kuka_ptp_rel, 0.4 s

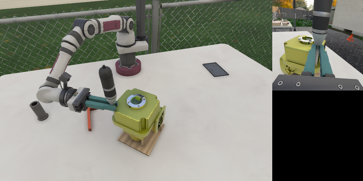R joints 41 71 57 36 123 9, 514 -135 204, 45 89 -5, 89 -45 -1, 9. Camera 866 -125 561, -74 15 -65, 22 97 -4

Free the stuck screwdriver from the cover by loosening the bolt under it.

PTP_REL {A1 0.04, A2 -0.10, A3 0.21, A4 -0.06, A5 0.02, A6 -0.13}
GRIP(0.5)
